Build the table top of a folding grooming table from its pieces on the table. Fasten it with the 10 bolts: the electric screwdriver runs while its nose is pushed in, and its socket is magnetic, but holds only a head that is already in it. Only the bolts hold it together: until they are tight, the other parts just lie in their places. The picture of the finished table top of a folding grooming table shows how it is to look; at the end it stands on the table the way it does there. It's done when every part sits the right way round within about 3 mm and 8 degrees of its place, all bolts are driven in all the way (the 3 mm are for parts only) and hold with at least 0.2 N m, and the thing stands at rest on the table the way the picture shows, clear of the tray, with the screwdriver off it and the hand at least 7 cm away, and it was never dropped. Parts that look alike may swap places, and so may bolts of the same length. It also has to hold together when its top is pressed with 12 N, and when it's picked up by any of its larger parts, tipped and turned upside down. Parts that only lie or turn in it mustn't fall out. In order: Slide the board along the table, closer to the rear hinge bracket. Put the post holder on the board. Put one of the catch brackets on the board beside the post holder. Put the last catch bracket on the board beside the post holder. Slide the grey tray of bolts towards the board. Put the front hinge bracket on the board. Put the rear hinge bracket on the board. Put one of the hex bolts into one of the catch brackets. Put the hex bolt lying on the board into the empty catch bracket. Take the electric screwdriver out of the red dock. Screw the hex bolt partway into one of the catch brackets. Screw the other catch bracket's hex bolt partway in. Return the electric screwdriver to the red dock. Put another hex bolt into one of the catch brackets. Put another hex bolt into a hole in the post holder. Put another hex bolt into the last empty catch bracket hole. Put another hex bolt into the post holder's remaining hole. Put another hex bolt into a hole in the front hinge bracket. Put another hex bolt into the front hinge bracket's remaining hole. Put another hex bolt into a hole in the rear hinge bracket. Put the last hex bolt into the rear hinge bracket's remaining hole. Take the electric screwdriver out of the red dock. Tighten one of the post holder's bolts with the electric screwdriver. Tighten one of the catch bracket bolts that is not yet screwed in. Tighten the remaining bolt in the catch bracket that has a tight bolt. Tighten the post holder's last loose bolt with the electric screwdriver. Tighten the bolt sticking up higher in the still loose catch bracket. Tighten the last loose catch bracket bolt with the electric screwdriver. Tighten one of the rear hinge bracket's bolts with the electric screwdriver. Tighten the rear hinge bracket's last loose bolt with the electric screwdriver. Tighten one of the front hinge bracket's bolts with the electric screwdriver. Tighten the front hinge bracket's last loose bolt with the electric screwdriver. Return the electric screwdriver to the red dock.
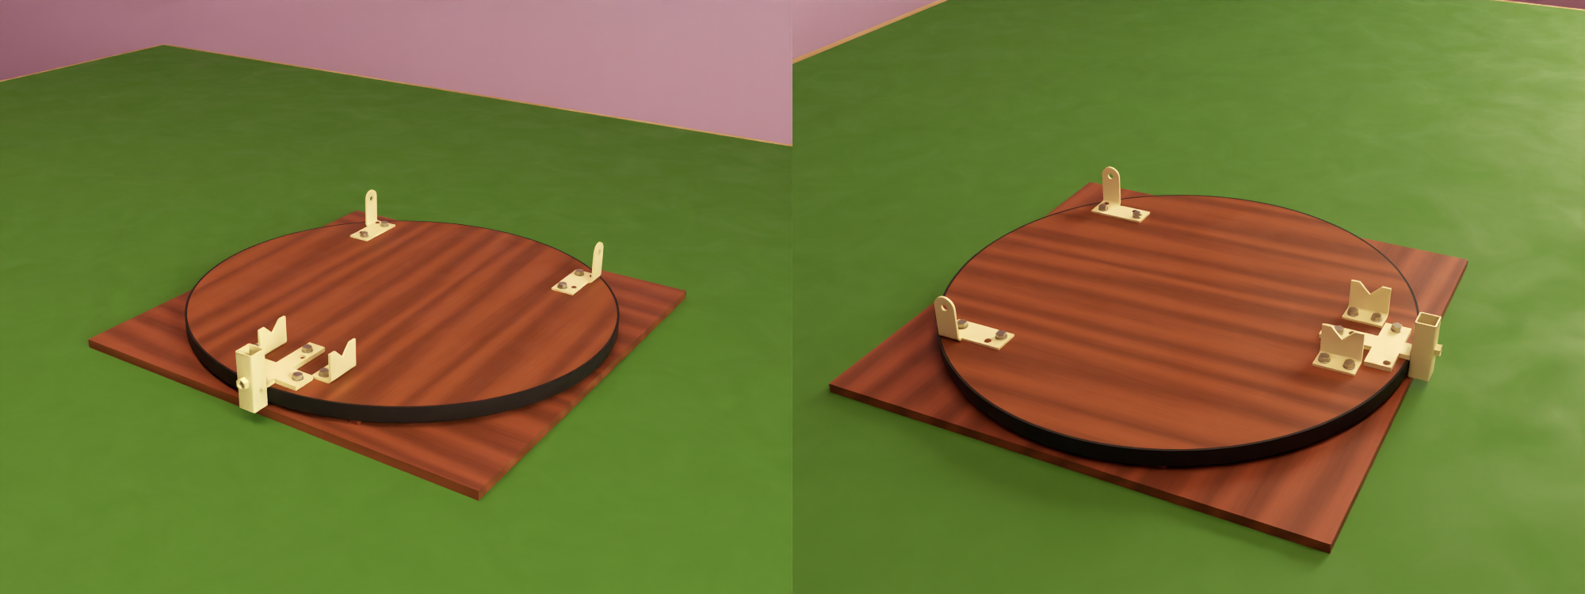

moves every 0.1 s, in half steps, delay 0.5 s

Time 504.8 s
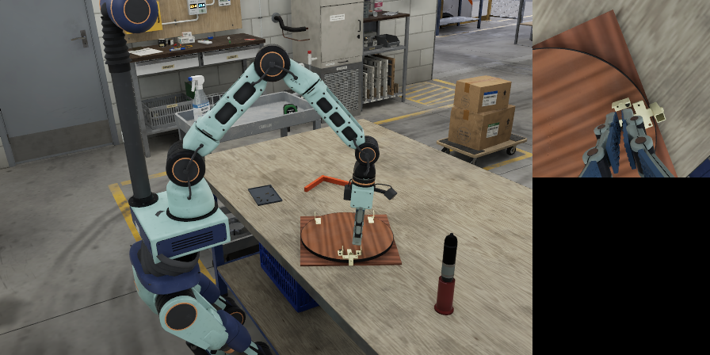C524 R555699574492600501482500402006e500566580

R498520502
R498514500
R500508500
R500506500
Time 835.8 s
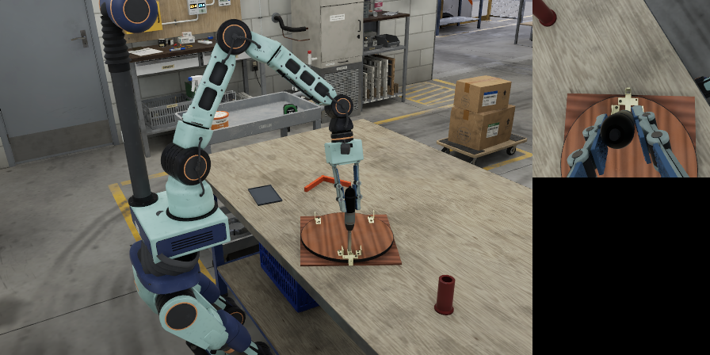C524 R550671576507595469403500477030e475552597

hold
hold
hold
hold
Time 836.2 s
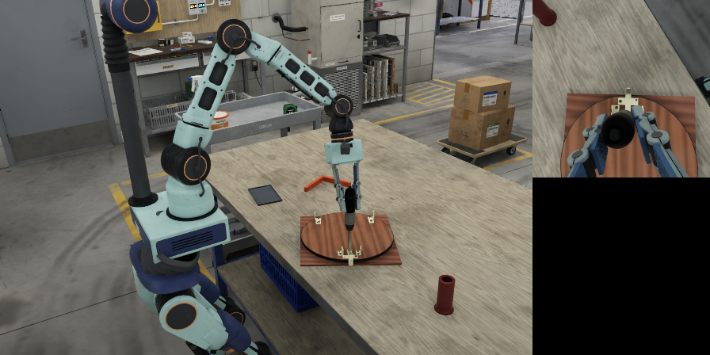C524 R550671576507595469403500477030e475552597

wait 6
R500506500
R500502500
R500498500
R500496500
R500494500
R500494500
R500490500
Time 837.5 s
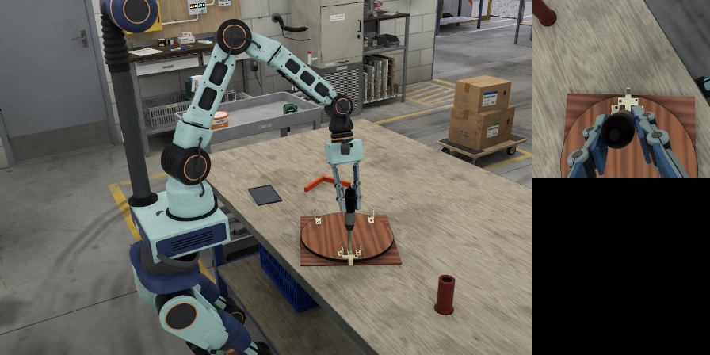C524 R550671576507595469403500477030e475552597

hold
R498490500
R498496500
R500496500
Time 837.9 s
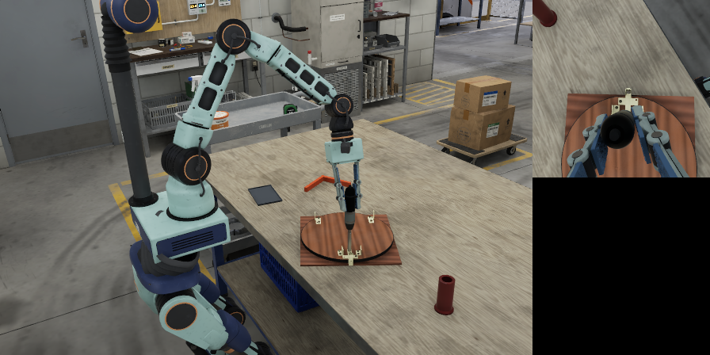C524 R550671576507595469403500477030e474551597

hold
hold
hold
hold
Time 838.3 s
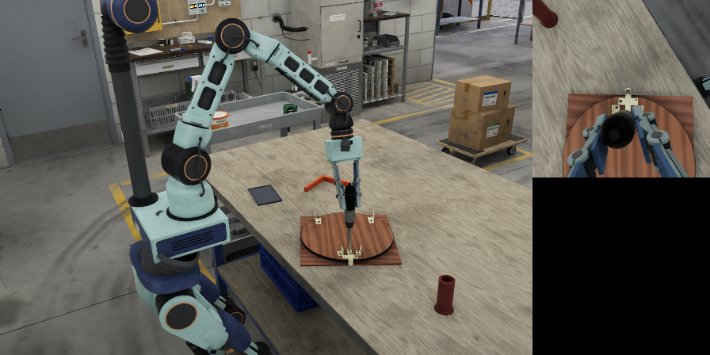C524 R550669576507595469403500478030e473551596

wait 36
R500496500
R500492500
R496486500
R490482499
R480484497
R472492492
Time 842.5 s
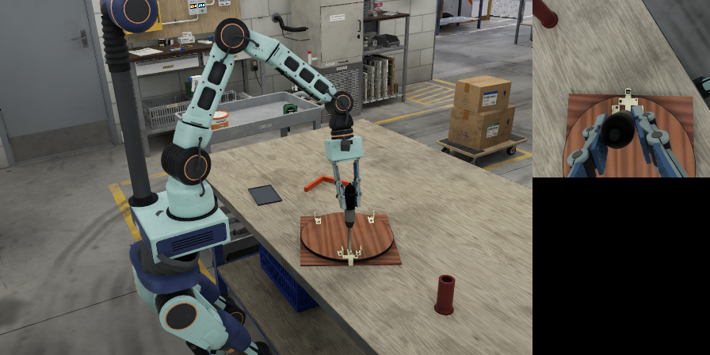C524 R550669576507595469403500478030e473551596

R470498492
R478498495500502502500
R488498497
hold
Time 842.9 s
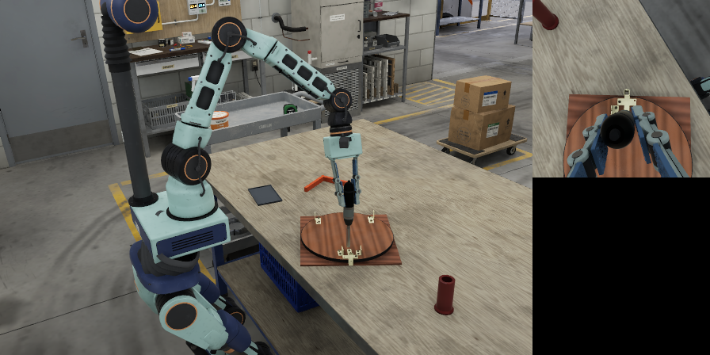C524 R548666576507595469403500477030e471550595

hold
hold
hold
hold
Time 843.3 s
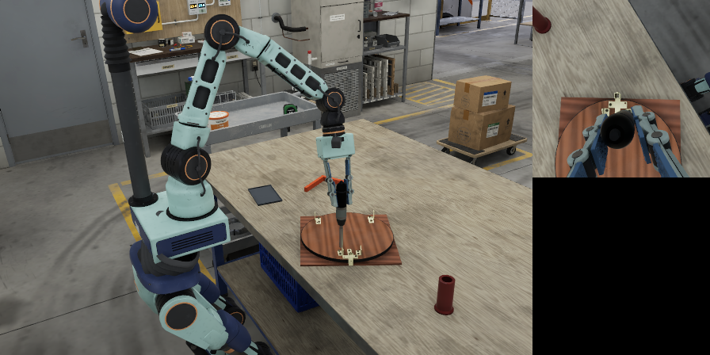C524 R543666574506595469402499478030e467547593

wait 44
R498498504
R497498510
R497504512
R497516508
R498518502
R500512500e506502494
R500504500
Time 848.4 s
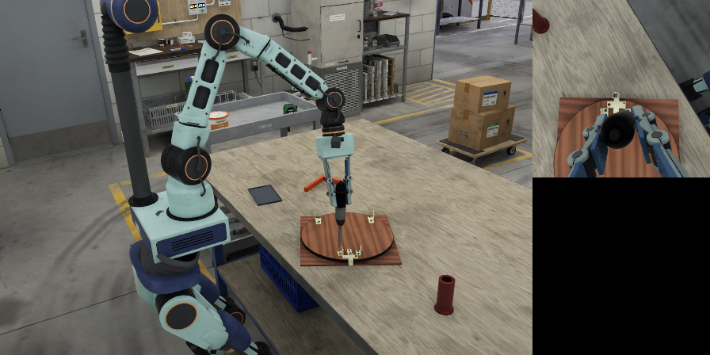C524 R543666575506595469402499478030e467547593

R500502500
hold
hold
hold
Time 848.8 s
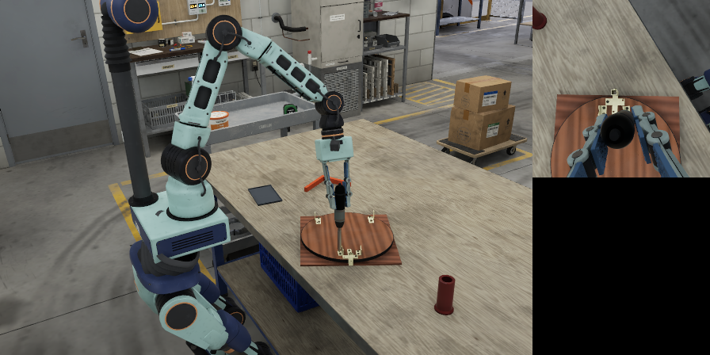C524 R543669576506595469402499478030e468548595

hold
hold
hold
hold
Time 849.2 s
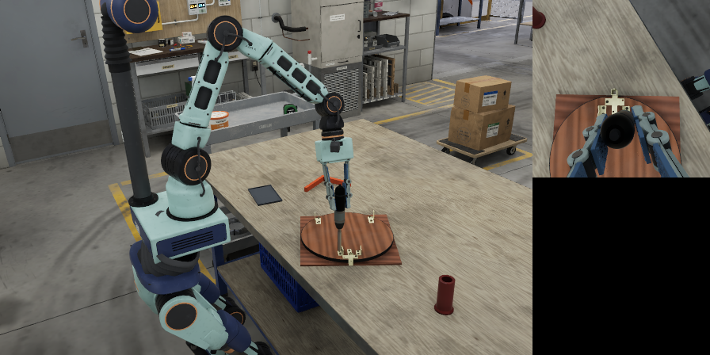C524 R543669576506595469402499478030e469548594

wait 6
R498500500
hold
R496500500
hold
hold
R500500500500498500500
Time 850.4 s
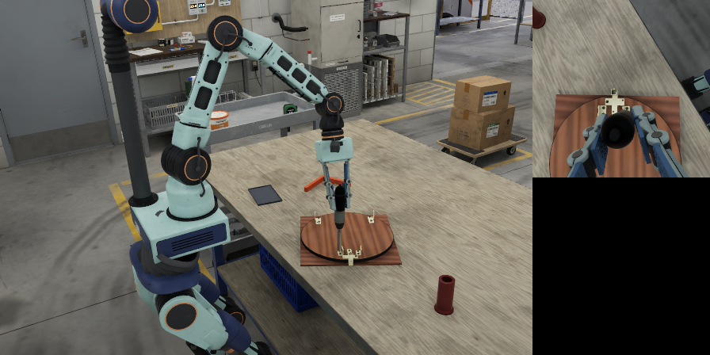C524 R543669576506595469402499478030e469548594

R500500498500492500500
R500500498502484500500
R500500498502476500500
R500500500500470500500
